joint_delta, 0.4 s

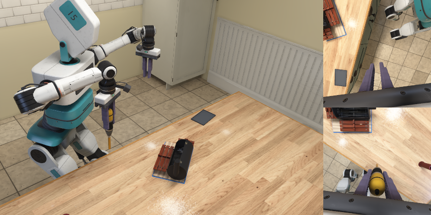R joints 141 52 -114 104 -56 100 56, 392 -266 303, 0 -1 -100, -13 -99 1, 36. L joints 114 49 -80 102 -68 113 -39, 407 239 298, 0 0 -100, -99 14 0, 17. Torso joints 279. Base. Camera 840 -1230 1094, -19 81 -55, 96 26 6

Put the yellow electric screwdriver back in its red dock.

R483468510480504489487491 L503535505521506505515500 B500500405
